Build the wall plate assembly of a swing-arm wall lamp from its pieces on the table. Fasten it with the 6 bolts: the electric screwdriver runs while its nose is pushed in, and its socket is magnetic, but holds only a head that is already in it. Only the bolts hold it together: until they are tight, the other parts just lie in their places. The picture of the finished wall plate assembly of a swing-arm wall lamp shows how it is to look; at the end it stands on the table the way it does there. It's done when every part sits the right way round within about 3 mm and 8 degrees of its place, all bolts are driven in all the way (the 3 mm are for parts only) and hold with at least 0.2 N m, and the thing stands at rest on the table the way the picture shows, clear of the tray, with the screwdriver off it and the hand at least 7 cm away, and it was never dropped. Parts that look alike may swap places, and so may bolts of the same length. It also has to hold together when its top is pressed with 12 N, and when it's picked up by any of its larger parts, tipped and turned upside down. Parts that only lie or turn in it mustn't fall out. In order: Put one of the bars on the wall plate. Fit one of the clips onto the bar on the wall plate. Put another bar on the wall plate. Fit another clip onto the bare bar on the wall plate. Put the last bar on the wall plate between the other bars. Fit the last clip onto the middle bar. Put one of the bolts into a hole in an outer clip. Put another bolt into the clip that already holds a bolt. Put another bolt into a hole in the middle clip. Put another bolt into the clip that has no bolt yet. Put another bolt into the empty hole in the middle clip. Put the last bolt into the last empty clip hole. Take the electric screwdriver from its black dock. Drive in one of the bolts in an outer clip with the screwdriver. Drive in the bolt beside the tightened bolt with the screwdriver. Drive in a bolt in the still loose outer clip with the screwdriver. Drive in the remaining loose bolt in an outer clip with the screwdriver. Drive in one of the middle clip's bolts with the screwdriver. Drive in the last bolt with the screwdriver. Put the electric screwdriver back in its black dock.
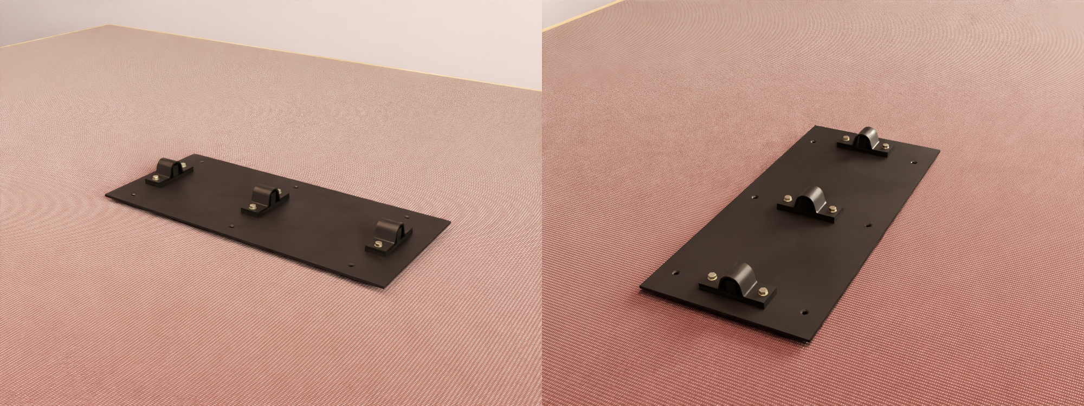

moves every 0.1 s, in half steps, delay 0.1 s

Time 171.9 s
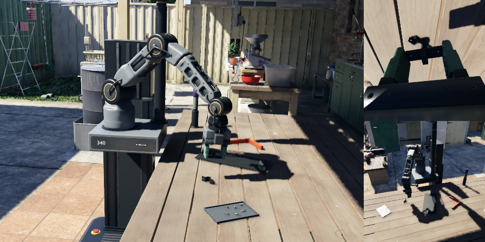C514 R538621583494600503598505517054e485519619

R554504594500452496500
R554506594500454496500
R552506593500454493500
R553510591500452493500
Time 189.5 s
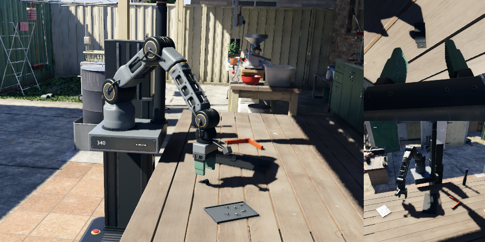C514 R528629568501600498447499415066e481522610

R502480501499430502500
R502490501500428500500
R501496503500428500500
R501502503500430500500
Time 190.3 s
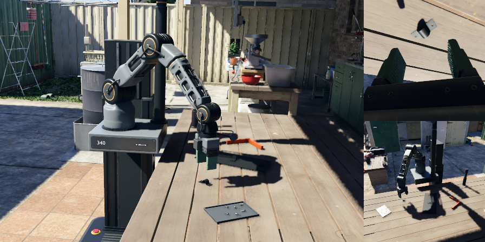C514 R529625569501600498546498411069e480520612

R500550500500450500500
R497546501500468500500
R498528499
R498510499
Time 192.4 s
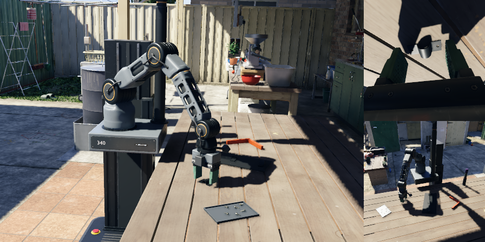C514 R529640569501600499575498433061e485528608

R500512500
hold
hold
R500502500500500500460
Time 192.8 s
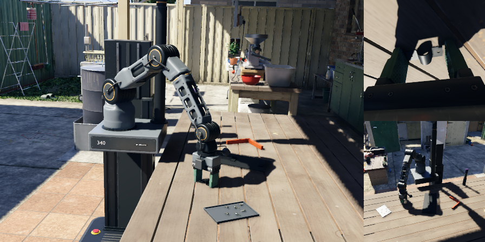C514 R529642569501600499575498433061e486530607

R500502500500500500460
R500502500500500500460
hold
R501502498498500499460
R500502500500500500490
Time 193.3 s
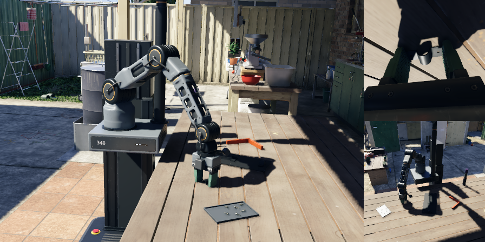C514 R529643569501600499575499433054e486530607

R500502500500500500490
R500502500500500500490
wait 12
R500500500
R501494498
R503480502498498499500
R509458512497486498500
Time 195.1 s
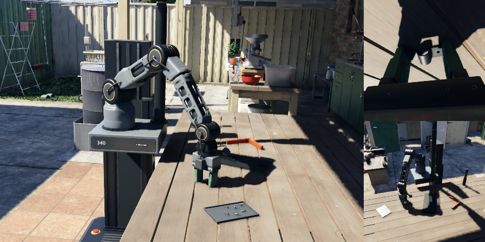C514 R529642569501600499575499434053e486530607

R518444529496470495500
R531442550498452496500
R542448571498436499500
R547458583499430502500
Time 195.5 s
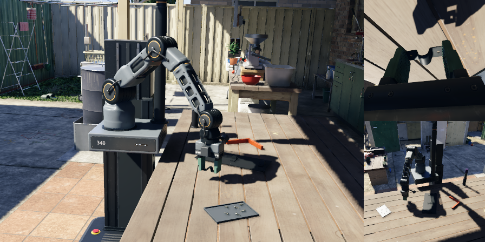C514 R534631577504600497590495456053e484522613

R547468585499430502500
R547478585500428500500
R551484587498428499500
R553490588498430499500
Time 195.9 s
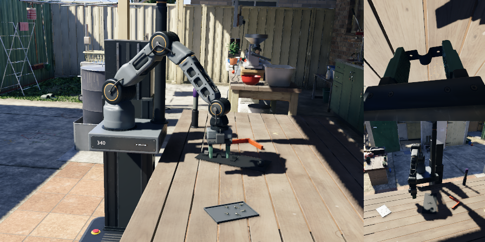C514 R545624595504600497600496507053e486518624

R554494589500430500500
R553498588500430500500
R551504587498430499500
R547512585499430502500
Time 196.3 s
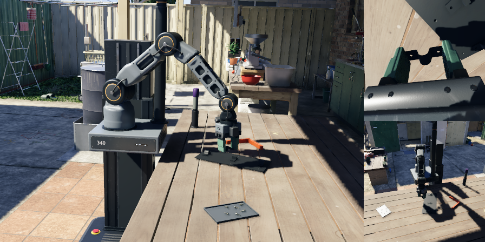C514 R556623614505600498583497556053e491518633

R544522579499432502500
R536540562501444505500
R524548542501460505500
R512536519502480504500
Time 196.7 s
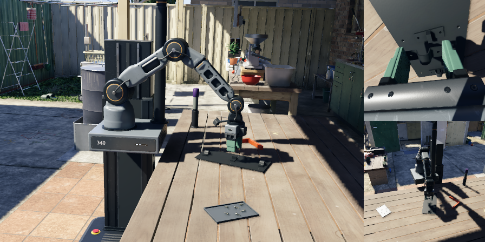C514 R564630630502600499550500587053e498524640

R503518506500494500500
hold
hold
hold
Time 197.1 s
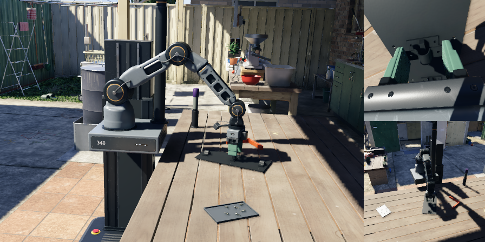C514 R565633631502600499545500589053e501528641

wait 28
R500506500
R498520499502500501500
R498526499
R498524499502500501500
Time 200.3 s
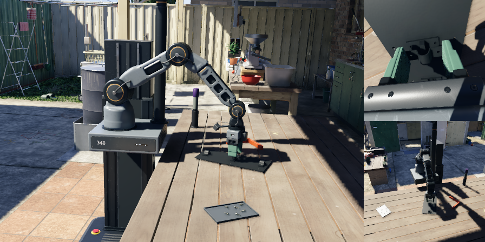C514 R565635631501600500545500589053e501529641

R498518499
R499512497
R499506497
hold
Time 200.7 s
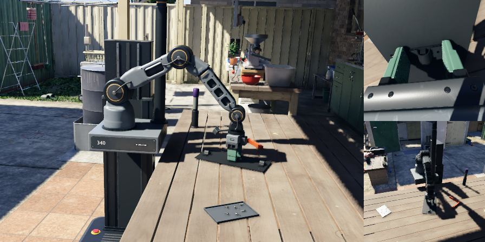C514 R565639631501600500545499589053e503532640

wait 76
R500500500500500500514
R500500500500500500508
hold
hold
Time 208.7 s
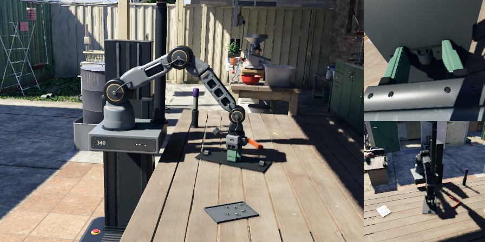C514 R565640631501600500545499589053e503532640

hold
R500496500
R500492500
R500482500
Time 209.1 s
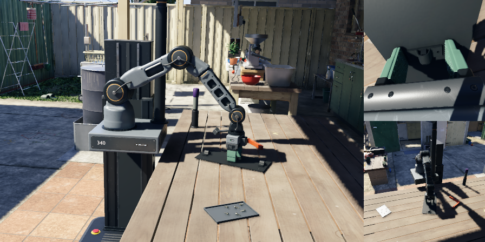C514 R565639631501600500545499589061e503532640

R500472500
R500458500
R500450500
R500454500
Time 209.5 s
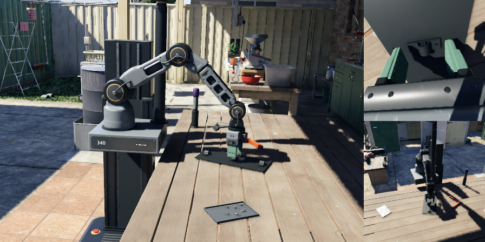C514 R565634631501600500545499589061e501528640

R500466500
R500480500
hold
R500498500
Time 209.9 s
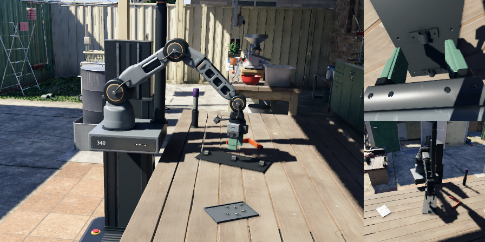C514 R565626631501600500545499589061e498524641

hold
hold
hold
B503500500
B512500500
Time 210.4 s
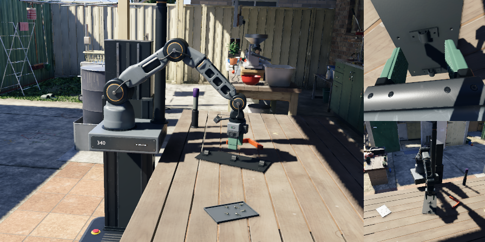C514 R565626631501600500545499589061e498524641

B525500500
B539500500
B550500500
B558500500
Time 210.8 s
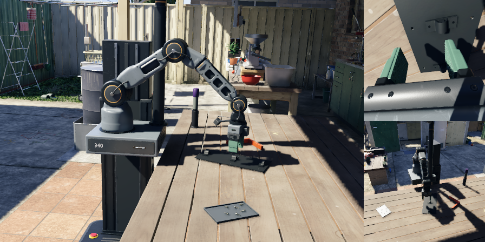C514 R564626619501600500545500589061e497524631

B562500500
B562500500
B560500501
B554500500
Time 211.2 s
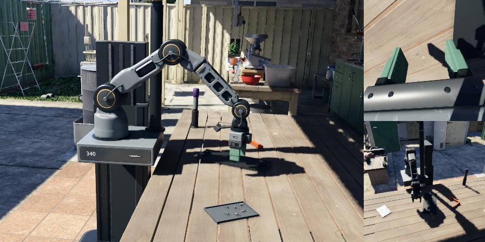C514 R562626593501600500545499589061e495524606

B545500500
B532500500
B517500501
R500498504 B506500502
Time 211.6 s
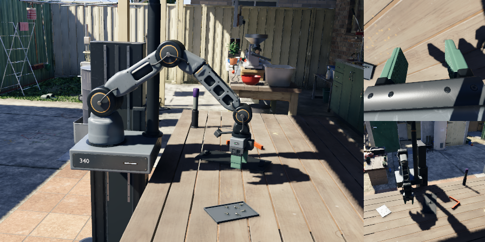C514 R561626576501600501545499589061e494524587

R502498508499498502500 B502500508
R503500515500496500500 B503500517
R507502525500494500500 B505500527
R508500535500492500500 B507500535
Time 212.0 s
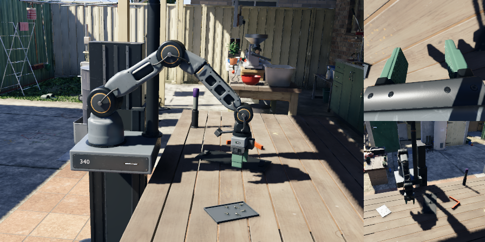C514 R562626581500600501541499591061e494525587

R508500537500492500500 B510500543
R505500535500492500500 B512501551
R501500533500492500500 B513501558
R500500532500494500500 B514501564
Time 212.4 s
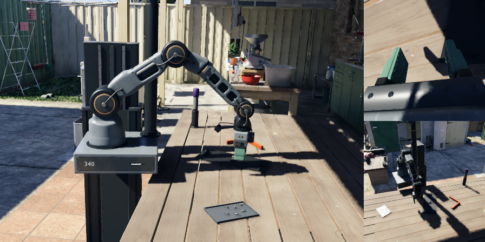C514 R565626601500600500522500597061e497525594

R499500530500494500500 B515501569
R498500524500494500500 B517501574
R496500523500494500500 B518501578
R496498519 B519502581
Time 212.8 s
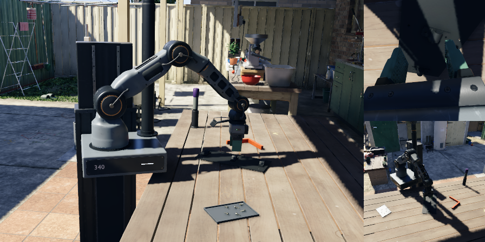C514 R563626628500600500497500600061e499526604

R495498516500498500500 B519502584
R496500511500498500500 B519502583
B519502583
R499500502 B519502583
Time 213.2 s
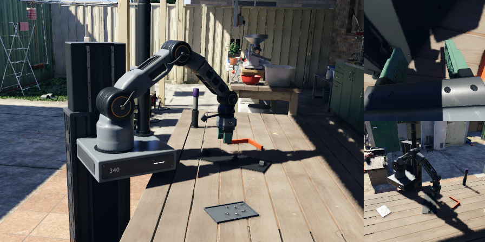C514 R554626654500600500471500596061e498526614

B519502582
R501500498 B518502578
R507500492 B517502574
R510500487500502500500 B515501569
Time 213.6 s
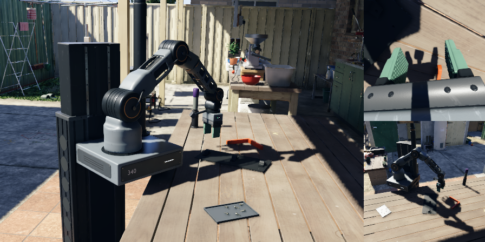C514 R541626674500600500449500586061e496526622

R513500486500504500500 B514501563
R516498484500506500500 B513501557
R519500483500506500500 B512501552
R519500483500506500500 B510501544
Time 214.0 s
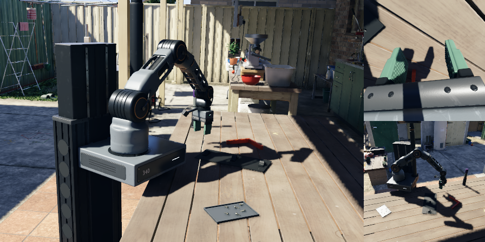C514 R531626684500600500437500577061e494526626

R522500483500506500500 B508501536
R525500480500508500500 B506501527
R526500478500508500500 B504501519
R529500478500508500500 B502501510
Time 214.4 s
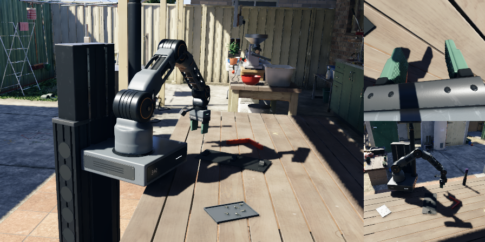C514 R528626687500600500433500574061e494525627

R529498478500508500500
R525498480500506500500
R517500487500504500500
R508500493
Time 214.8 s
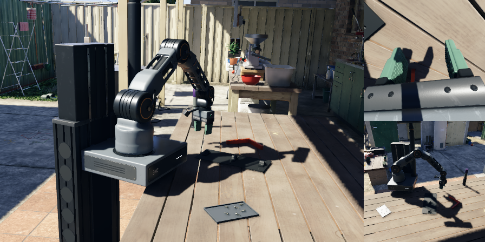C514 R533626683500600500436500577061e497525626

R504500498
hold
R501500498
hold
hold
hold
B500500500
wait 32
R500498500
R498490499
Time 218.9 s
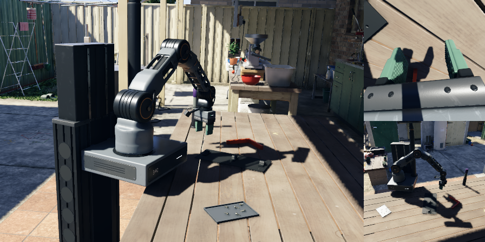C514 R534626682500600500436500577061e498525625

R503476495500504500462
R518460485501516498500
R538452467499530495500
R556456447494546494500
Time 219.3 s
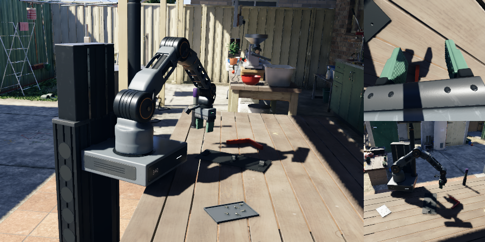C514 R535621681500600500440500580061e497522623

R568466431490556497500
R571474421489556498500
R569478417489554498500
R566482414488554497500
